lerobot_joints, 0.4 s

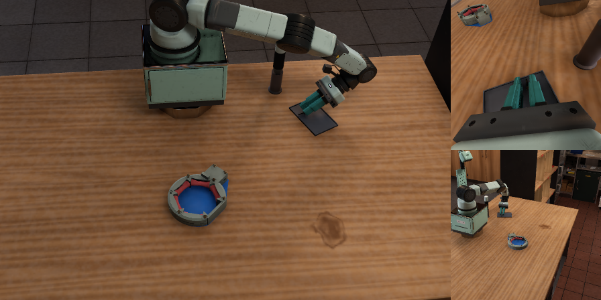R joints -68 90 37 54 -48 105 3, 106 396 28, 19 -80 -56, -97 -23 0, 17. Camera 1486 -98 1429, -65 11 -75, 12 99 4
{"j1.pos": -68.4, "j2.pos": 90.4, "j3.pos": 36.5, "j4.pos": 53.7, "j5.pos": -47.9, "j6.pos": 104.9, "j7.pos": 3.4, "grip.pos": 18}

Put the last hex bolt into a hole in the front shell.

{"j1.pos": -68.1, "j2.pos": 91.8, "j3.pos": 37.8, "j4.pos": 52.8, "j5.pos": -49.4, "j6.pos": 105.3, "j7.pos": 3.7, "grip.pos": 18}
